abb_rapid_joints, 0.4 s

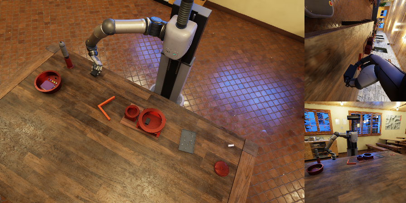R joints 106 41 -42 82 -97 85 -37, 370 -450 47, 67 -2 -74, 3 100 0, 20, tips 13 17 104, 13 62 105, 5 38 53, -9 36 47. Torso joints 765. Base. Camera 1025 240 1168, -50 -17 -85, -47 88 10
MoveAbsJ [106.5,40.5,-41.5,82.5,-96.8,85.5,-37.3], vmax, fine, tool0;
g_MoveTo 20.2;
Set_thumb [13.1,17.2,104.2];
Set_index [13.2,62.1,105.1];
Set_middle [5.3,37.9,52.8];
Set_ring [-8.6,36.0,46.7];
Set_torso [764.6];
Set_base [0.0,0.0,0.0];

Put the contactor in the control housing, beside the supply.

MoveAbsJ [107.5,39.4,-41.9,84.4,-96.5,85.2,-36.0], vmax, fine, tool0;
g_MoveTo 4.9;
Set_thumb [14.1,27.2,102.2];
Set_index [14.0,52.5,103.2];
Set_middle [5.3,37.4,52.9];
Set_ring [-8.6,35.8,47.0];
Set_base [-0.1,-0.2,0.0];
